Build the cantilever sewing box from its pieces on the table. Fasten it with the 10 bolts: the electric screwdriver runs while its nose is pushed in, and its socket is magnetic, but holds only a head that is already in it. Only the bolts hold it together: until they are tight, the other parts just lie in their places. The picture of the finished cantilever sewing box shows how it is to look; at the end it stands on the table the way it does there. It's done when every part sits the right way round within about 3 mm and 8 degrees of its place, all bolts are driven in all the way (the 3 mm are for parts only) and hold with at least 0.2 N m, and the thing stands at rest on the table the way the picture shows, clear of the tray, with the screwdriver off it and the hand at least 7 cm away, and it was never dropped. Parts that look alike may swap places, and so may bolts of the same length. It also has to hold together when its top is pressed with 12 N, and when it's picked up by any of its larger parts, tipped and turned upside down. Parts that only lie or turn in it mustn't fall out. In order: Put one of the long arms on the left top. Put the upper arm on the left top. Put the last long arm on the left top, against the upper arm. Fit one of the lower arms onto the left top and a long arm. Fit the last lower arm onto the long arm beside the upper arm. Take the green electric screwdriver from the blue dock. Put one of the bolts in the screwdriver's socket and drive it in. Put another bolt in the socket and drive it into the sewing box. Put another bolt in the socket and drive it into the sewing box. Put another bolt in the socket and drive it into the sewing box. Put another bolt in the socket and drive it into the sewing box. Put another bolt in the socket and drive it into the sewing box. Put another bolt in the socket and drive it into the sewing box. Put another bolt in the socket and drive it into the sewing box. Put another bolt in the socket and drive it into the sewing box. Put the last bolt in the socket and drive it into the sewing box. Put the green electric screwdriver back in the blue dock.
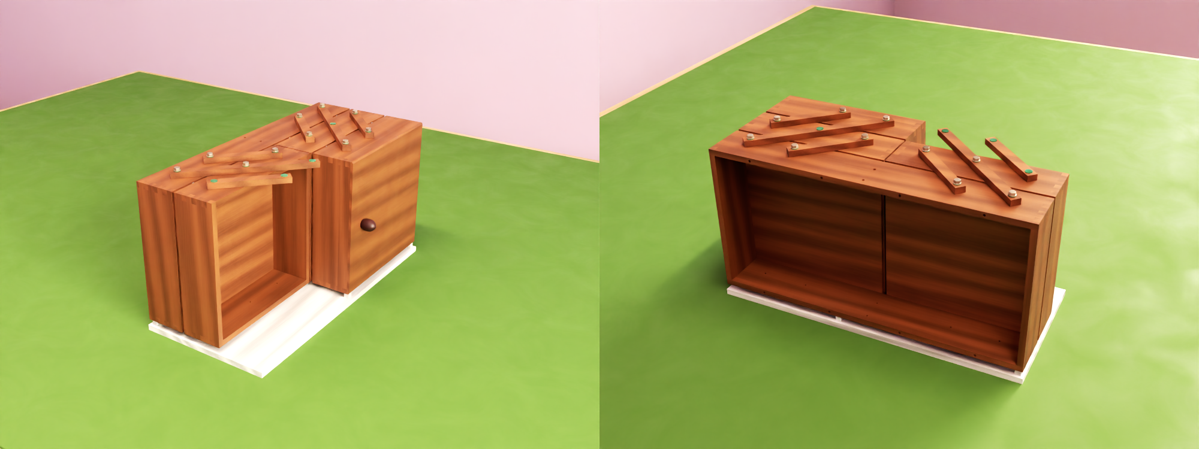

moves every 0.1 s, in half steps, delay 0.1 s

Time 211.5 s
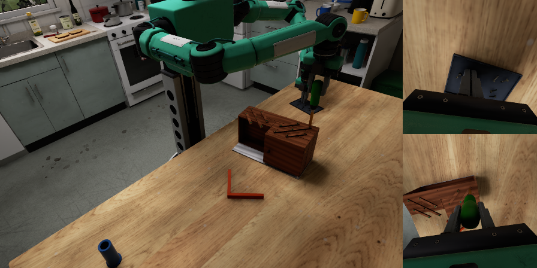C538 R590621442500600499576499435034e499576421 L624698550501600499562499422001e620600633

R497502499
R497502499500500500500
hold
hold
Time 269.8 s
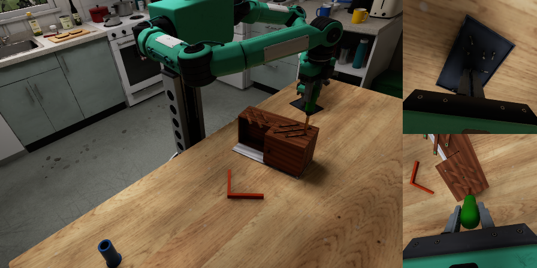C538 R583620433500600500583500555034e491575416 L621699543500600500434500425004e621606629

L498498501500500500495
R497500502
hold
hold
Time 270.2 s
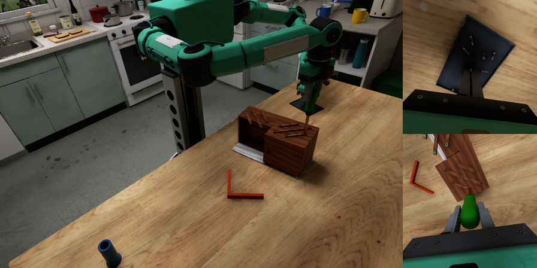C538 R583621433500600500583500555034e491575416 L621699543500600500434500425001e621606629

hold
hold
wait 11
R498502501 L497488499
R498506501 L497476499
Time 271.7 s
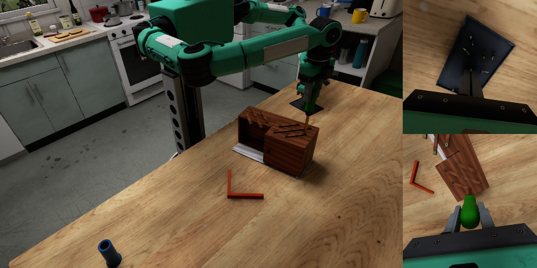C538 R583621433500600500583500555034e491575416 L621699543500600500434500425001e621606629

R497510502 L494462490494506501500
L488452475487514505500e503478505
R496508500 L486454460481520506500
L483466450475524509500
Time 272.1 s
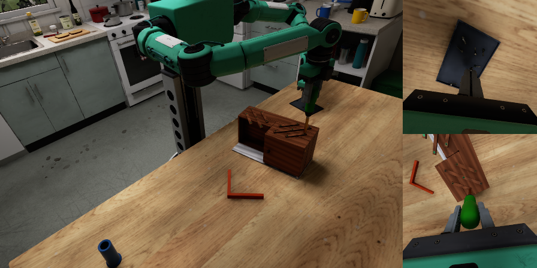C538 R583621433500600499583501555034e491575416 L620690539498600493429494430001e621603630

L481476446474524510500
L483476445473524509500
L481476446473526506500
R496508500 L478476446473526506500
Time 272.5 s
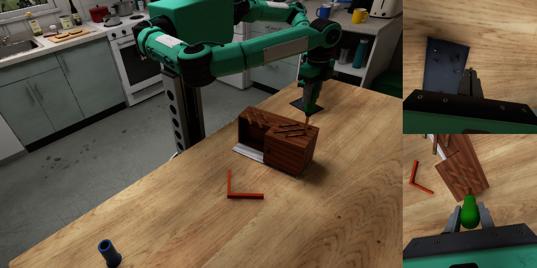C538 R583622433500600499583500555034e491575416 L617685528488596476419477447001e621602630

L478474446471524505500
L482470448470522503500
L481472451470522503500
L481474451471522502500
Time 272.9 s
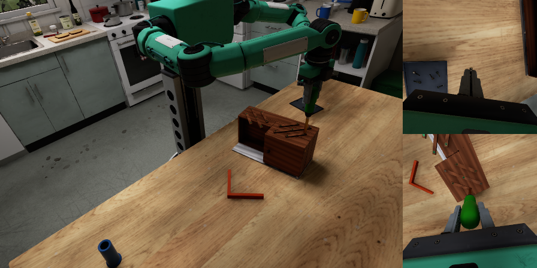C538 R583622433500600500583500555034e491575416 L613680517479589459412465468001e622604628

L481474451470522501500
L481472451469520499500
L481470451468520500500
R496508500 L482470448467520498500e505516484
